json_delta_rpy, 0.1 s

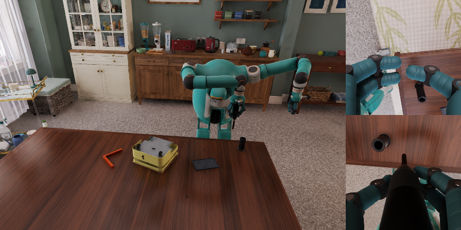R 369 79 257, -6 -1 -100, 12 -99 0, 22, tips 0 -20 145, 12 21 147, -12 16 146. L 331 439 271, 0 0 -100, 98 -18 0, 6, tips 0 12 129, 12 -11 131, -12 -11 131. Base. Camera 1704 -204 922, -89 -8 -46, -9 100 1

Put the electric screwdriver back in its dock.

{"right": {"grip": 0.05}, "base": {"forward": -0.7, "left": 13.9, "turn_left": -0.1}}
